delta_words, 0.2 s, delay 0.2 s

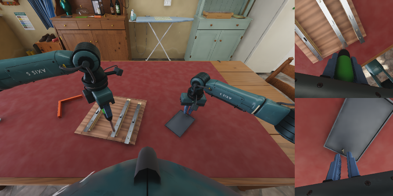R 222 496 391, 0 100 1, -100 0 7, 15. L -154 340 272, -1 100 -3, 60 -2 -80, 30. Base. Head 0 45. Camera 527, 0 71 71, 100 0 0

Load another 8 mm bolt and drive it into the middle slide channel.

R right 0 L down 2 away 1 close 30 B500500500 E501500
